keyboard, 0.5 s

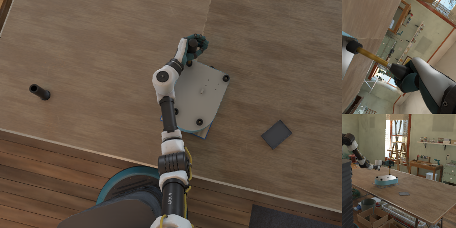R 127 1032 463, 94 18 28, -28 -2 96, 0, tips 16 43 122, 21 49 125, 5 44 122, -13 47 121, -27 60 109. Base. Camera 1259, 0 98 19, 100 0 0

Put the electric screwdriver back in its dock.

> d1 r22 w2
